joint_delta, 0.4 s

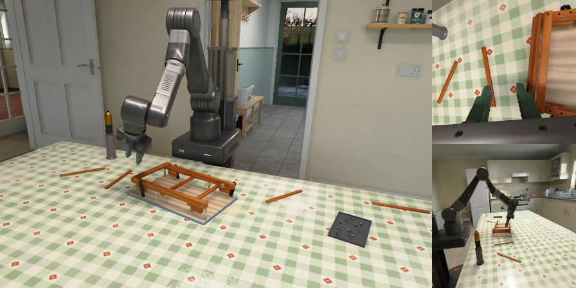R joints -7 51 79 -18 78 22, 534 -75 119, -40 -35 -85, 4 92 -40, 36. Torso joints 432. Base. Camera 1382 530 504, -89 -32 -31, -35 94 3

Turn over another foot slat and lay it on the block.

R583609339554632313500 B500500500
